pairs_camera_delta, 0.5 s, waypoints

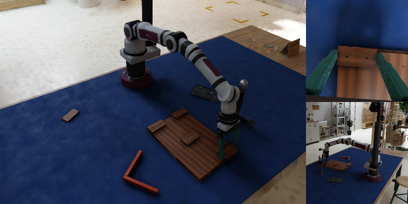R 291 184 880, 16 87 47, -79 40 -47, 75. Camera 741, 1 -76 -65

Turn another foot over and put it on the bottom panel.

position x=+0 y=+1 z=+1 grip=+5
